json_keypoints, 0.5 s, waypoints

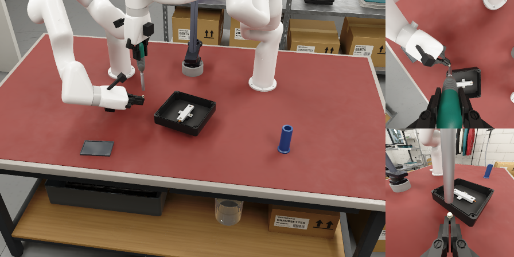R 412 -157 873, -40 86 -32, 90 43 0, 3. L 400 -132 1085, 0 -2 -100, -90 43 -1, 30. Camera 1718 254 1869, -76 -11 -64, -15 99 0
{"right": {"points": [460.4, -259.4, 911.4, 401.5, -161.4, 873.2, 422.1, -151.7, 873.1]}, "left": {"points": [399.7, -129.1, 1204.6, 377.1, -120.9, 1084.4, 422.1, -142.6, 1084.8]}}

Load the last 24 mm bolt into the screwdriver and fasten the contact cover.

{"right": {"points": [459.3, -255.3, 910.5, 401.4, -156.7, 872.9, 419.5, -148.1, 872.9]}, "left": {"points": [399.2, -128.4, 1200.9, 390.3, -127.1, 1080.9, 408.4, -135.9, 1081.1]}}
